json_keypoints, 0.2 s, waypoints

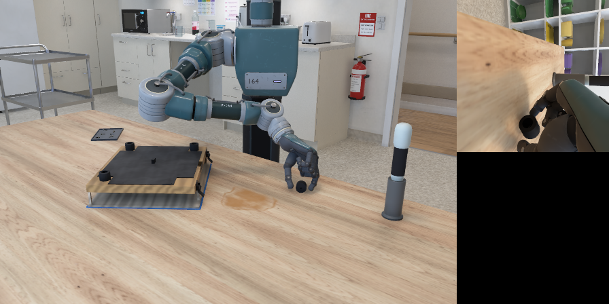R 432 131 17, 65 -7 -75, 10 99 0, 23, tips 15 21 124, 15 74 126, 6 43 74, -10 40 66, -21 39 60. Base. Camera 1503 76 472, -94 -12 -32, -13 99 -1
{"arm": {"points": [353.3, 139.6, 107.9, 429.6, 110.3, 17.5, 433.9, 152.7, 17.4], "thumb": [14.8, 20.8, 124.1], "index": [15.1, 73.6, 125.6], "middle": [6.1, 43.3, 74.1], "ring": [-9.8, 40.2, 65.9], "little": [-21.3, 38.7, 59.5]}, "base": [0.0, 0.0, 0.000]}

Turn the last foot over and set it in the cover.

{"arm": {"points": [347.8, 140.5, 102.0, 429.7, 110.6, 16.7, 434.0, 153.3, 16.7], "thumb": [14.9, 20.9, 124.1], "index": [15.0, 73.2, 125.6], "middle": [6.0, 43.5, 74.4], "ring": [-9.8, 40.3, 65.9], "little": [-20.7, 38.8, 59.1]}, "base": [-0.1, 0.0, 0.000]}
